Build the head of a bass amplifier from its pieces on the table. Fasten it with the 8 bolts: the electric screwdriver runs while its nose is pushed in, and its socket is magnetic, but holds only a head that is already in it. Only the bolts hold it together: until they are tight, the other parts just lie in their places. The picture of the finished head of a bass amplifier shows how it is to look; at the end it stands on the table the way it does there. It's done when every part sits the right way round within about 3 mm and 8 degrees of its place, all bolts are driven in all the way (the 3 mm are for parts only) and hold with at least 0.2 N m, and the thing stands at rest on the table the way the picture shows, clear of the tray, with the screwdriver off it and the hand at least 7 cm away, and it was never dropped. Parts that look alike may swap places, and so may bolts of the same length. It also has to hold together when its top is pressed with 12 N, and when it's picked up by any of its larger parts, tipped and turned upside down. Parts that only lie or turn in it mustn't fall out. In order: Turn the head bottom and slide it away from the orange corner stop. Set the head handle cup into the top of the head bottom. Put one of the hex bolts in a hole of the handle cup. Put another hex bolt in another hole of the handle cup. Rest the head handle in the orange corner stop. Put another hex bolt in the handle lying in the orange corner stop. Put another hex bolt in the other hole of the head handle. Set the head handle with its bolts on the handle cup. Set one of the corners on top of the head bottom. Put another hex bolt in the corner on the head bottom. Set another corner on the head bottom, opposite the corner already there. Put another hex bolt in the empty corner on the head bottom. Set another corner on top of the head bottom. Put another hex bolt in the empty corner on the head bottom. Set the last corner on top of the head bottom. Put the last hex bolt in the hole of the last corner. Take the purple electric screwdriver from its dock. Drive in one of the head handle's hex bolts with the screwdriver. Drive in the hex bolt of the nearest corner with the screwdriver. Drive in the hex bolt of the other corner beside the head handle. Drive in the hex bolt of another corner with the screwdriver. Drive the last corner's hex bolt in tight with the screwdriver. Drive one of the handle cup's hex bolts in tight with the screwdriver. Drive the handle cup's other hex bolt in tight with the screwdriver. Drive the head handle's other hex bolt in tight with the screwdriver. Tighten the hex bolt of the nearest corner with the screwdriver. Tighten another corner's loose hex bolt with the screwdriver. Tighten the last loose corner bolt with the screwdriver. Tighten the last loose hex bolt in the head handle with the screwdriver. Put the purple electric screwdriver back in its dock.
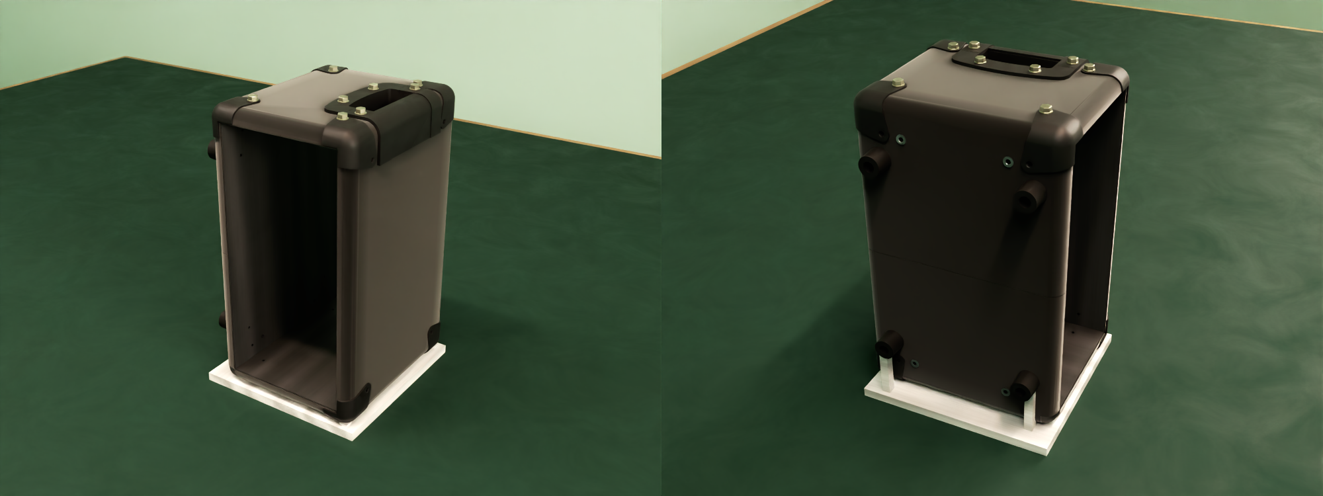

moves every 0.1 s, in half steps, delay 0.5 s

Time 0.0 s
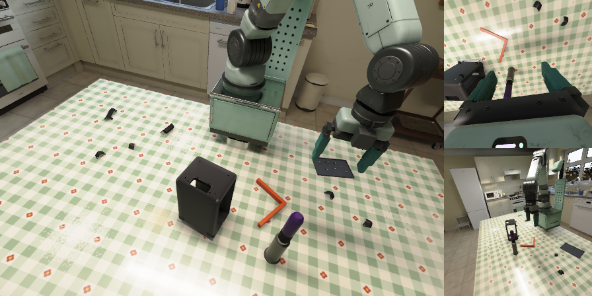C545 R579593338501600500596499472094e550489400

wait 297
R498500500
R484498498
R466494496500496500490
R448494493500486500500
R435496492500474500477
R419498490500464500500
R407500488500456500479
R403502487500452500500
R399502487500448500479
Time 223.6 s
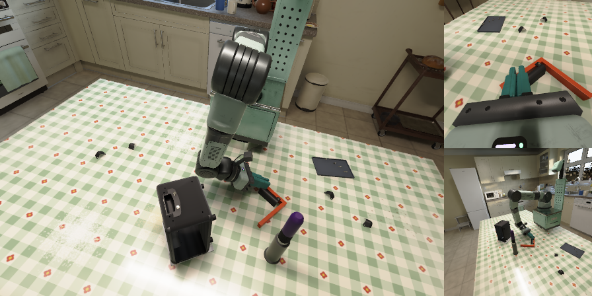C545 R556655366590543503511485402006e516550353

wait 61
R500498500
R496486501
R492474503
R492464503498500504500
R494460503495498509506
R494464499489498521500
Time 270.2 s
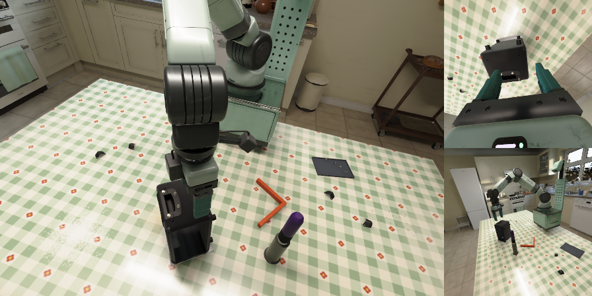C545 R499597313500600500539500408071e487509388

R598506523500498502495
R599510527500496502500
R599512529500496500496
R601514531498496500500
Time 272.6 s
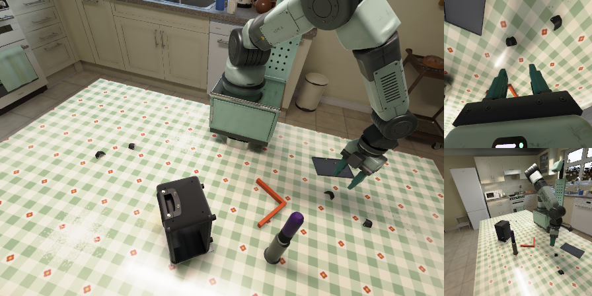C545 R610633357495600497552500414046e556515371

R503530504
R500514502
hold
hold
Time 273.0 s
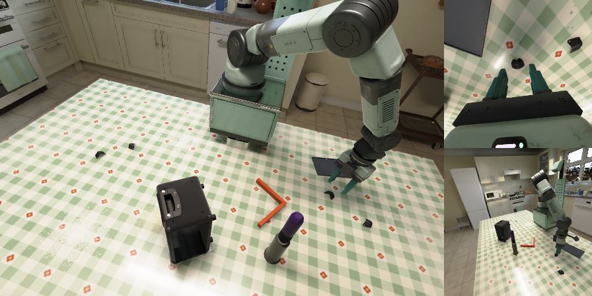C545 R617653365493600496553500415046e571527370

hold
hold
hold
hold
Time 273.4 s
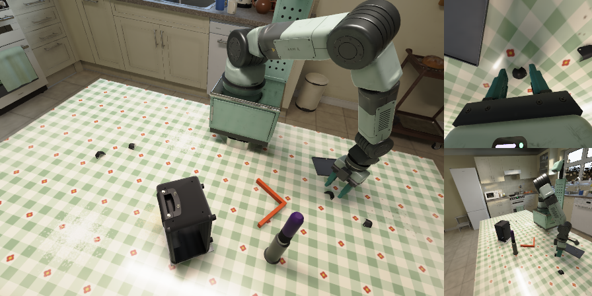C545 R618659366494600495554499416046e576533370

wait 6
R500504500
R502516500
R504526501
R502520500
hold
hold
hold
hold
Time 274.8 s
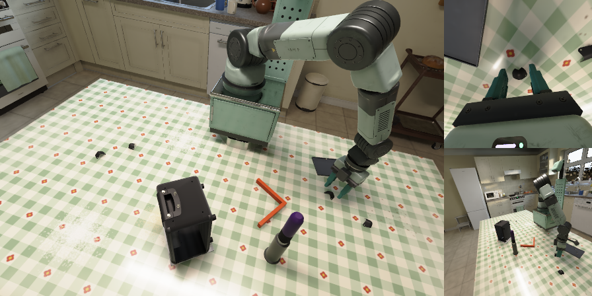C545 R618660366494600495554499416046e576534370

hold
hold
hold
R500504500e495508493
R500508500
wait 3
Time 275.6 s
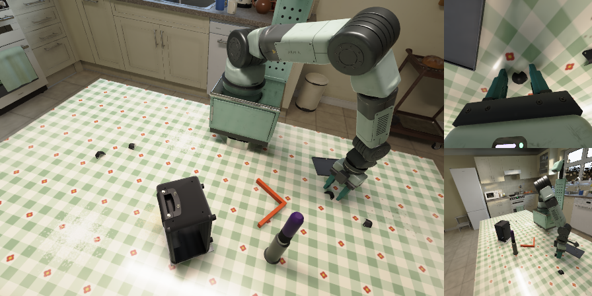C545 R618663366494600495554499416046e577536370

hold
hold
hold
R500502498500500500496
hold
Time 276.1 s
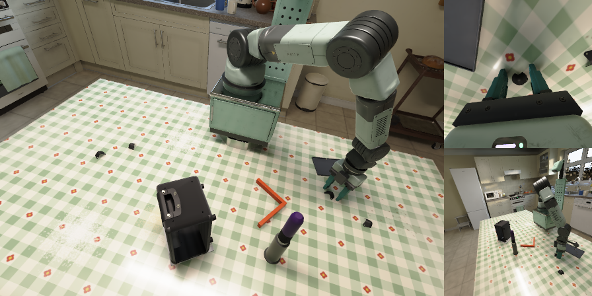C545 R618663366494600495554499416046e577537369

hold
R500502500500500500496
hold
R500502500500500500496
hold
R500502500500500500496
hold
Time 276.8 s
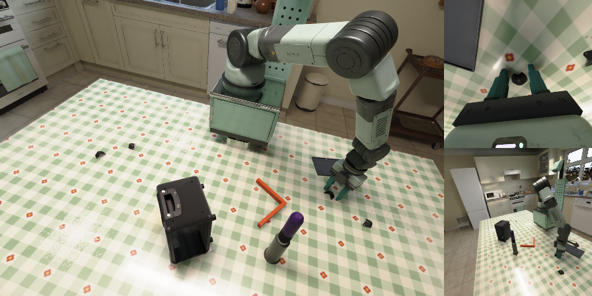C545 R618663366494600495554499416038e577537369

R500502500500500500496
hold
hold
hold
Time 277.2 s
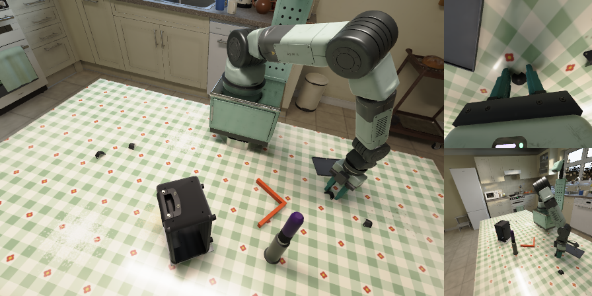C545 R618663366494600496554499416032e577537369

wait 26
R500490500
R498472500498502502500
R493448493496510501500
R484426486492520503500
R471414478489530507500
R461410471487534506500
R454408464487536508506
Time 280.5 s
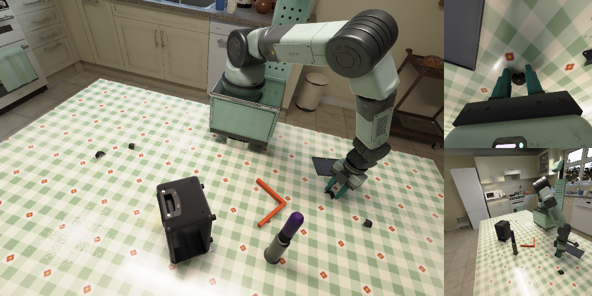C545 R618662366494600495554499416032e576537369

R450412463487536508500
R446418463487536508500
R443422460485536508500
R437426458485536508500
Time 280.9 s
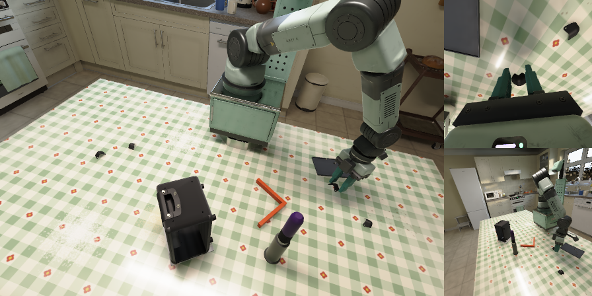C545 R613646362490599490539495408031e572524373

R430426451485536508500
R426430450487536508500
R426434452487536508500e472466529
R426438450485536508500
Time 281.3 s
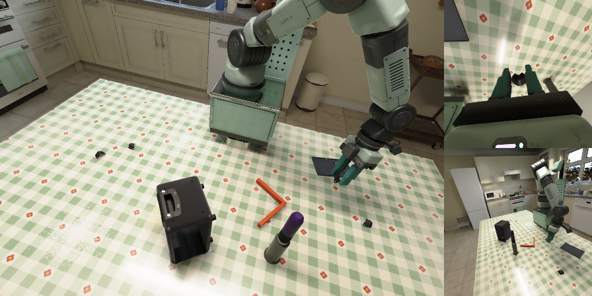C545 R602627354481597484513486402031e564510379

R428444450485534508500
R424450450485534510500
R418454447485534510500
R414460445485534510500
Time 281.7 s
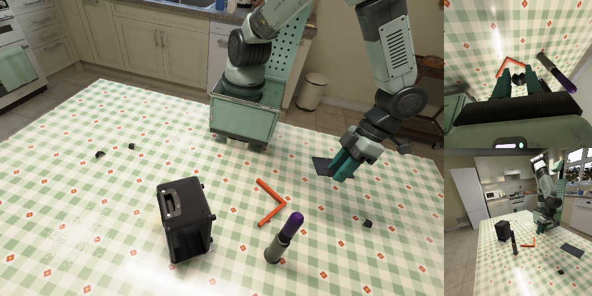C545 R587612344471594480488476404031e556500385

R411466442485534510500
R408474444485534510500
R408480446485534510500
R410492448484532512500
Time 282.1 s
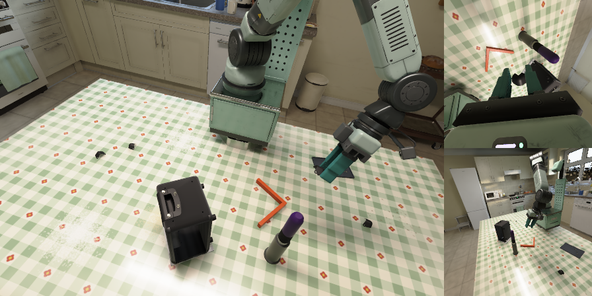C545 R571600334460589479466464413031e551496390

R406502448484532512500
R405514452486532512500
R403522455486532512500
R404536461484532512500
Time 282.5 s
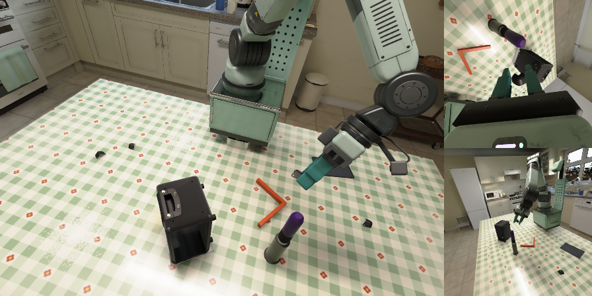C545 R552593322449584481448452429031e546496388

R411548470484530512500
R428556483486526512500
R442562493489522511500
R462554499493514507500
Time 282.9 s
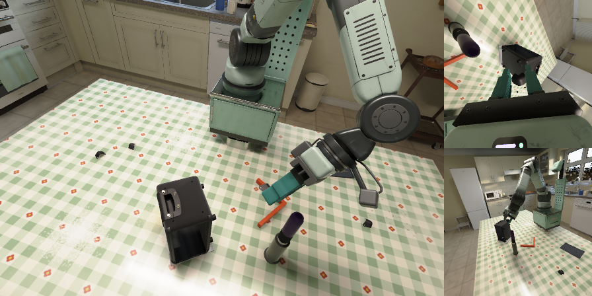C545 R532594311438577487438441449031e544501381

R477538503496506501500e506522485
R489522505498502500500
hold
hold
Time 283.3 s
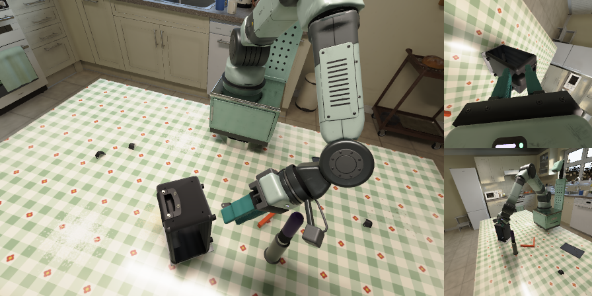C545 R514605306429570493435431469031e542510372

hold
R500500500
hold
hold
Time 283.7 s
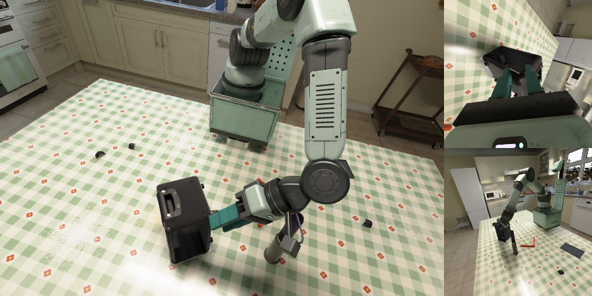C545 R510612306427569495435429475031e543516367

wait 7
R496502501
R487508506
R478514511
R478512511
R489506507
hold
hold
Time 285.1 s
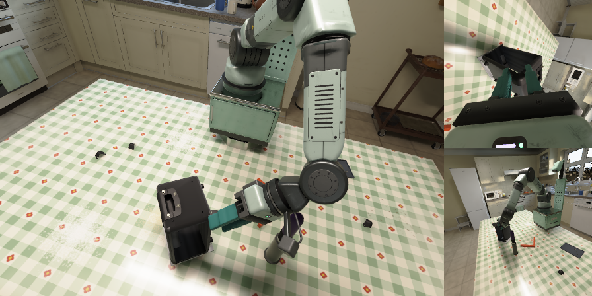C545 R509613306427569495435429475031e543516367

hold
hold
R500502500
R498506500
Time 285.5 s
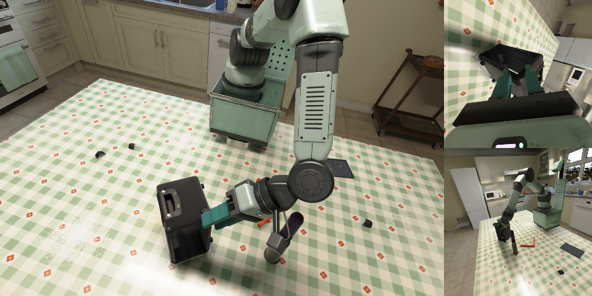C545 R506615308427569495435429475031e542516367

R496508501
hold
hold
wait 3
R500502500500500500514
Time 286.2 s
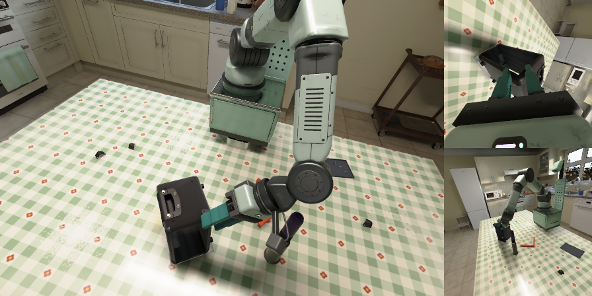C545 R505616308427569495435429475031e541516367

R500502500500500500505
hold
hold
hold
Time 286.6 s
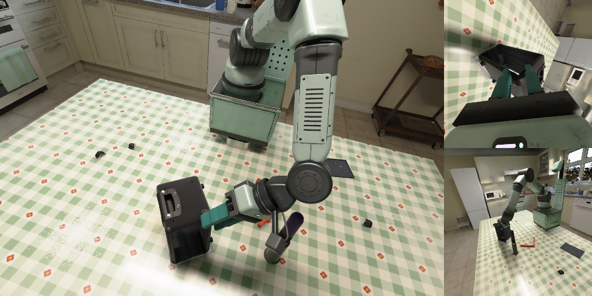C545 R505616308427568495435429475031e542516367

R500500500
hold
hold
hold
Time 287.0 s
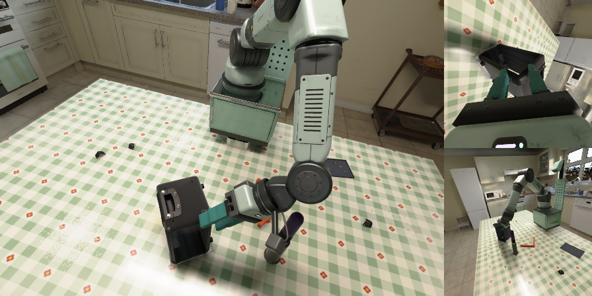C545 R505616308427568495435429475045e542516367

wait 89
R508492499
R519482496
R521470507
R515460528500502498497
R506468559501506496507
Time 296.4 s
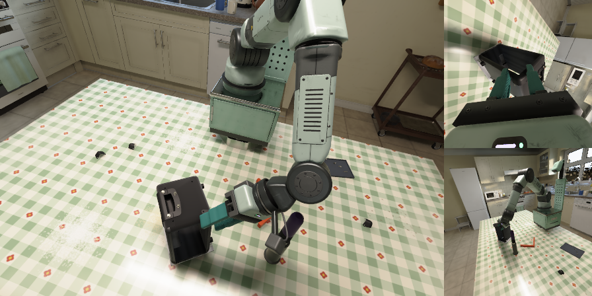C545 R505616308427568495435429475036e542516367

R501488587504510497504
R503502601506512497500
R509510602506514497504
R522518598504512497500
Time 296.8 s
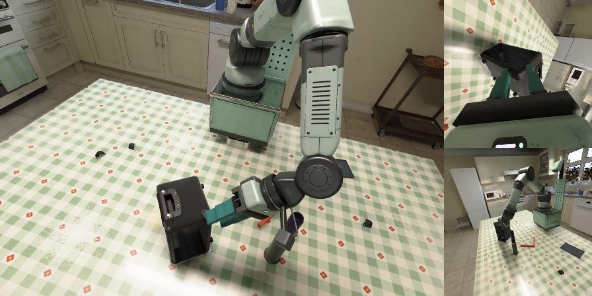C545 R508611310427569495435429475036e542514368

R536526595504510497497
R547532591504508499500
R550536583502508498497
R560538578
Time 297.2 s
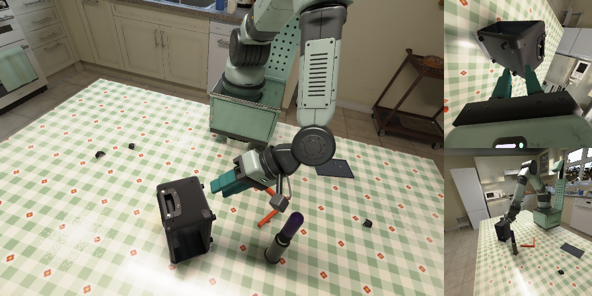C545 R509609328429571501431431478027e542505377

R569536571500502498497
R574534564498500498500
R577532560497498496497
R578530552497494496500
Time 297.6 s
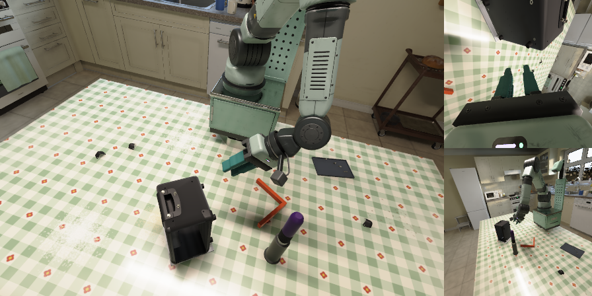C545 R517615348431572508428433480021e545501381

R583530547495490495497
R583530541493488493500
R588530540491486491500
R592528540491482489500
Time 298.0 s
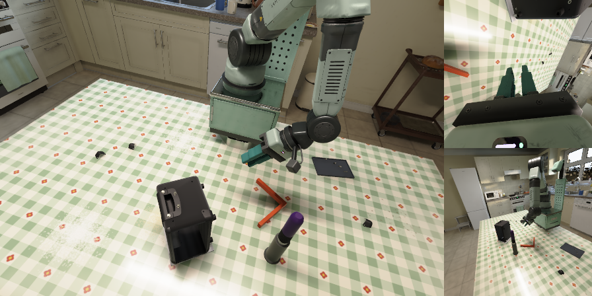C545 R532622363432573508427434482015e554503382

R594528536490478487500
R592530534490476485500
R596532535490472481503
R597532531493468479500
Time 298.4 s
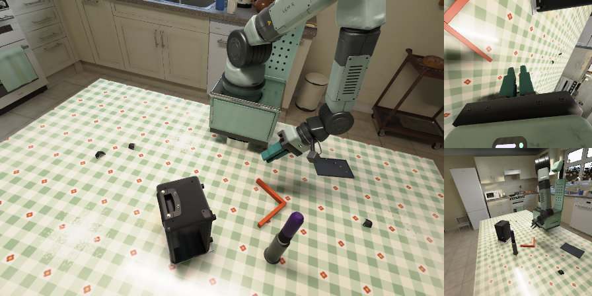C545 R550629373435576499426436479012e566506385

R597532527493464477500
R606532524495460473496
R608526522500458472500
R608526520504454470500
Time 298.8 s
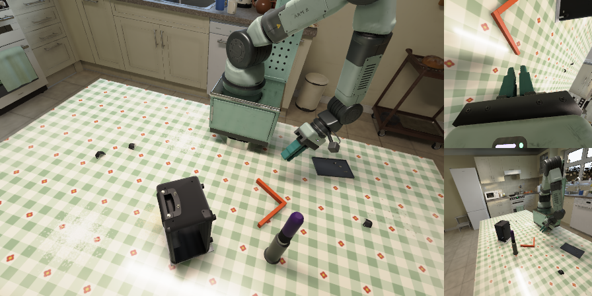C545 R570635381444581482424442471012e579509392

R607528518508452469500
R605528516514450468500
R603526511518450470500
R599528511521454475500
